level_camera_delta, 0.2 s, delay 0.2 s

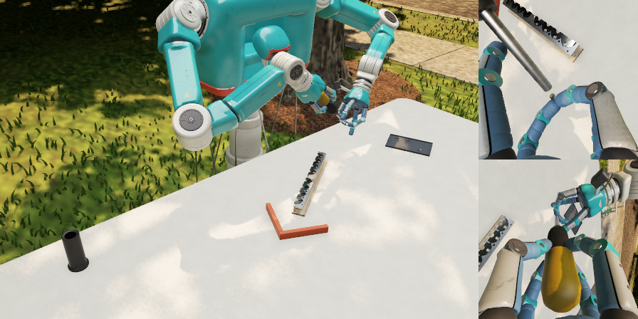R 253 499 1129, 60 65 47, 79 -41 -45, 26, tips 0 -19 123, 21 0 123, 0 20 123, -19 0 123. L 358 623 1213, -37 74 -56, -83 0 56, 0, tips 0 5 111, 77 0 121, 0 -6 111, -78 0 121. Base. Camera 734, 0 53 85, 100 0 0

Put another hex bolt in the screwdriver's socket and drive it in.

R502501502500500500485t499524486i469501481m495465476r533501478 L500499500t500497498i500500500m500505496r500500500 B500500500
